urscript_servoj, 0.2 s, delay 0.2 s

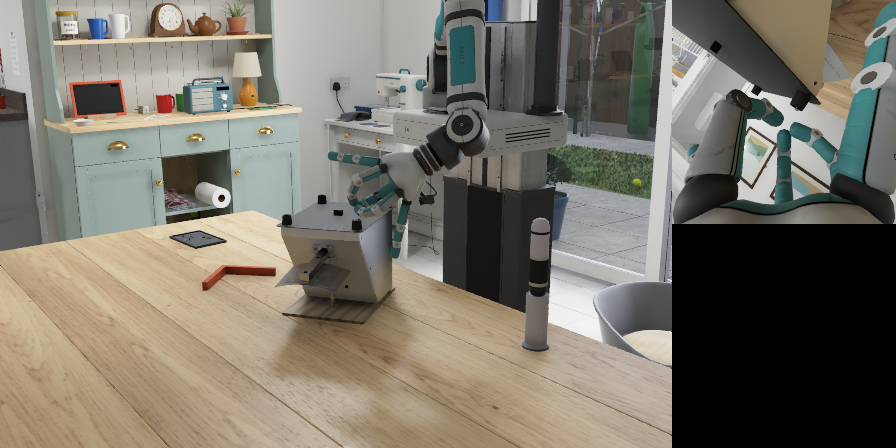R joints -51 42 106 -72 61 70, 552 278 230, 67 -50 -55, 70 67 24, 13, tips 0 -15 132, 113 -37 129, 9 12 133, -9 12 132, -113 -36 130. Torso joints 750. Base. Camera 1396 1487 571, -54 -81 -24, -83 56 -2
servoj([-0.8924, 0.7390, 1.8429, -1.2620, 1.0639, 1.2177])
rq_move(233)
set_thumb([0.000, -0.015, 0.132])
set_index([0.113, -0.037, 0.129])
set_middle([0.009, 0.012, 0.133])
set_ring([-0.009, 0.012, 0.132])
set_little([-0.113, -0.036, 0.130])
set_torso([0.750])
set_base([0.000, 0.000, 0.0000])

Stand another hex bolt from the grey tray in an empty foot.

servoj([-0.7663, 0.6020, 1.8401, -0.8955, 0.8112, 0.7455])
rq_move(234)
set_index([0.112, -0.036, 0.130])
set_middle([0.009, 0.012, 0.132])
set_ring([-0.008, 0.012, 0.132])
set_little([-0.113, -0.036, 0.128])
set_base([0.000, 0.000, 0.0001])
